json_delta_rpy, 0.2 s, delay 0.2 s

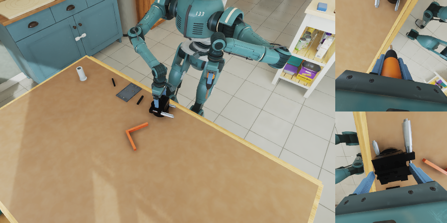R 477 68 102, 0 0 -100, 96 27 0, 96. L 350 289 293, 0 0 -100, -94 -35 0, 35. Base. Camera 1122 616 1019, -50 -39 -77, -61 79 0

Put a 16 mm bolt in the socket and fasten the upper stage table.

{"right": {"position": {"x": -0.9, "y": -26.1, "z": 11.9}, "rotation": {"roll": 0.4, "pitch": 0.3, "yaw": -2.5}, "grip": 0.71}, "left": {"grip": 0.23}}
